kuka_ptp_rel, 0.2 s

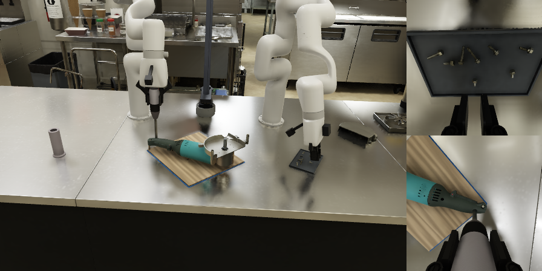R joints 10 -31 16 148 5 53 21, 383 -183 227, 19 0 -98, 0 -100 0, 37. L joints -30 2 14 152 -33 19 -107, 436 442 52, 13 21 -97, -86 51 0, 15. Camera 1468 48 674, -88 -3 -48, -5 100 3

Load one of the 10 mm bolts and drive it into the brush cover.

R: PTP_REL {A1 0.04, A2 -0.63, A3 -0.23, A4 -0.88, A5 -0.02, A6 1.49, A7 -0.12}
R: GRIP(0.0)
